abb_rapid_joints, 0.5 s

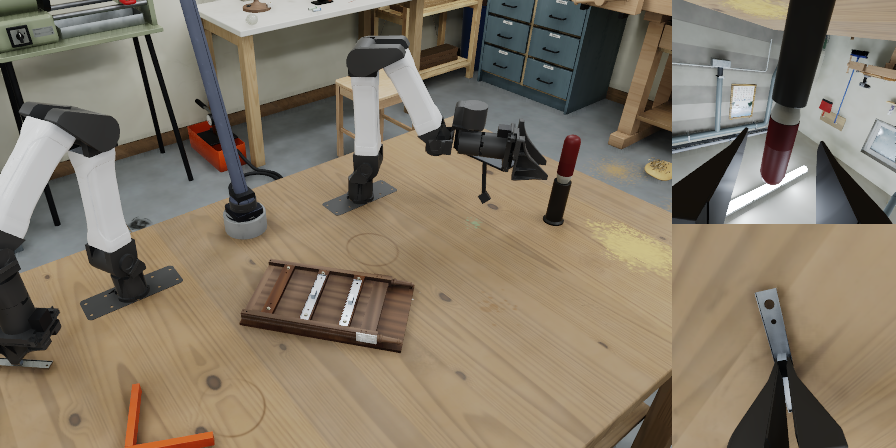R joints -64 -5 133 52 89 -113, 130 -535 21, 1 0 -100, -75 66 0, 7. L joints -40 -3 153 -58 89 0, 385 571 135, 77 64 -3, -64 77 0, 66. Camera 1027 -464 782, -67 47 -58, 59 81 -2
T_ROB_R: MoveAbsJ [-64.2,-5.5,133.2,52.3,89.5,-112.7], vmax, fine, tool0;
T_ROB_R: g_MoveTo 6.6;
T_ROB_L: MoveAbsJ [-40.1,-3.0,153.2,-58.5,89.5,0.1], vmax, fine, tool0;
T_ROB_L: g_MoveTo 65.8;

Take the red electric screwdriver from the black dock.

T_ROB_R: MoveAbsJ [-53.0,-9.8,126.0,63.4,89.4,-109.8], vmax, fine, tool0;
T_ROB_R: g_MoveTo 2.8;
